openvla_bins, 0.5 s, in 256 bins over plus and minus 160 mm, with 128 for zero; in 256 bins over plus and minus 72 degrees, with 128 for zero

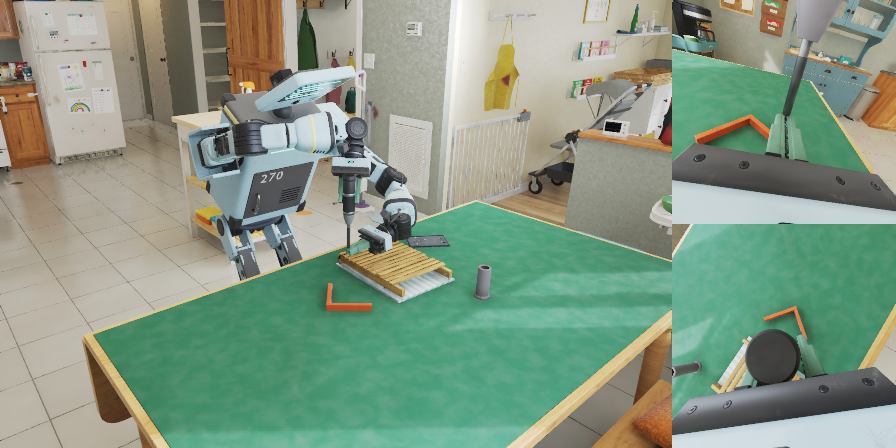R 38 -73 1546, -7 99 -13, -99 -6 13, 36. L 46 82 1617, -80 36 -49, -59 -30 75, 2. Base. Camera 804, 0 -93 -37

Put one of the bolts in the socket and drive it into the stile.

128 128 128 128 128 128 61 128 128 129 128 128 127 30 128 128 128
